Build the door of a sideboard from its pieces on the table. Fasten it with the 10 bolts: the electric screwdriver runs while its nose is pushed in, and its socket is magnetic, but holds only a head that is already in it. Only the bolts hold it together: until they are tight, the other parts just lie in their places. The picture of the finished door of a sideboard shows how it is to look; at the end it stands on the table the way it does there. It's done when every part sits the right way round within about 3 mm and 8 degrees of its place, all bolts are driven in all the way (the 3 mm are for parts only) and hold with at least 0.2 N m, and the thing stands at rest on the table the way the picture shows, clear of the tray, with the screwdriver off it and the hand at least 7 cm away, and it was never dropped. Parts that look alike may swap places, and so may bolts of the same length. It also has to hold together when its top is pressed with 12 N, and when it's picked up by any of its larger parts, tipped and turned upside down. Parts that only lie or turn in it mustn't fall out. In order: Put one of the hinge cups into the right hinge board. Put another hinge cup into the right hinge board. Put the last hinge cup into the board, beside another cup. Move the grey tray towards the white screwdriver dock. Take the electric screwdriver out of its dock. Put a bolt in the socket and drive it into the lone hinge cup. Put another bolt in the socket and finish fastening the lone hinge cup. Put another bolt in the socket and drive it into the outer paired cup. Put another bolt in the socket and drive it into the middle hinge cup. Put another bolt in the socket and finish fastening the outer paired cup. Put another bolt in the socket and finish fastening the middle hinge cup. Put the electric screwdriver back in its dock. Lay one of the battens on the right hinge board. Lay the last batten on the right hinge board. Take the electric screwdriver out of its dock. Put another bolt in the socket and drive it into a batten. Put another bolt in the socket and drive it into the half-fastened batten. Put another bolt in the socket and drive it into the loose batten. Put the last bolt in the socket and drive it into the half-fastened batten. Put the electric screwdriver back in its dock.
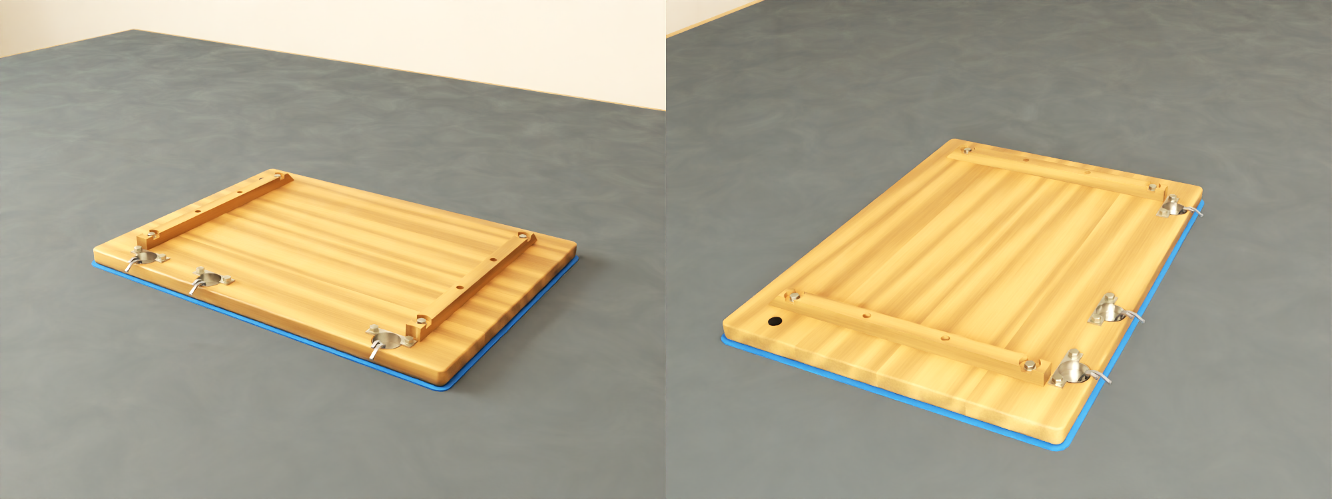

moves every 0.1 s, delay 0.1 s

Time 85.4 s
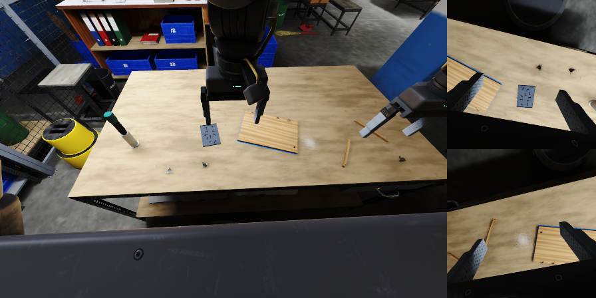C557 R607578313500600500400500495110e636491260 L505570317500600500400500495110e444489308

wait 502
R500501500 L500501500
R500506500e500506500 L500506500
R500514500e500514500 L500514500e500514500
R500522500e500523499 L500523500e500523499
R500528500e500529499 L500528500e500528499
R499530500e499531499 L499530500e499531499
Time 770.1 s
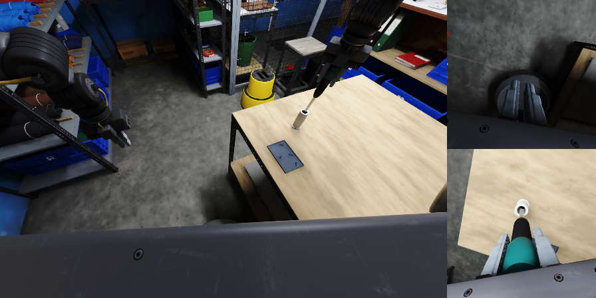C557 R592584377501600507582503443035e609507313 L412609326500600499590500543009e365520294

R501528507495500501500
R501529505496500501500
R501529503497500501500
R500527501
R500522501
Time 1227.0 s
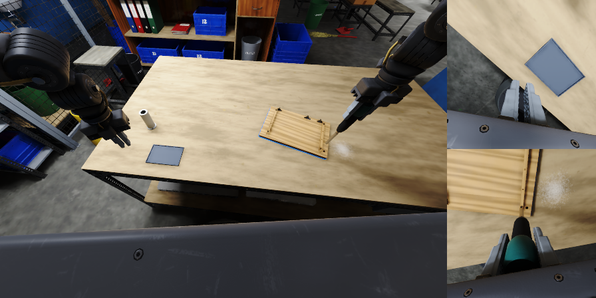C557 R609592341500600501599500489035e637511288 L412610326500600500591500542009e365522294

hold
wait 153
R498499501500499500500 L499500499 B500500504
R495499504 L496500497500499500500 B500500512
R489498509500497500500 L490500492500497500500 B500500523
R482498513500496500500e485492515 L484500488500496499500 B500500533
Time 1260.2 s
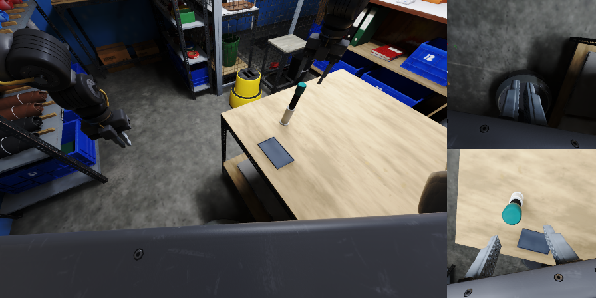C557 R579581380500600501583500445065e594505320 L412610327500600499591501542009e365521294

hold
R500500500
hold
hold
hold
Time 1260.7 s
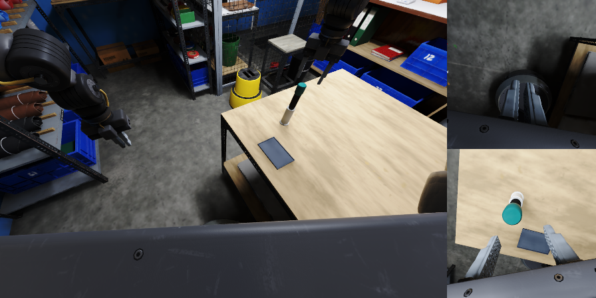C557 R579581380500600500583500445065e594505320 L412610327500600499591501542009e365521294

hold
hold
hold
hold
hold
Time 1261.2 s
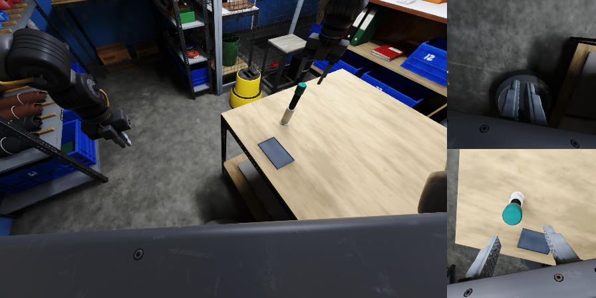C557 R579581380500600500583500445065e594505320 L412610327500600499591501542009e365521294

done
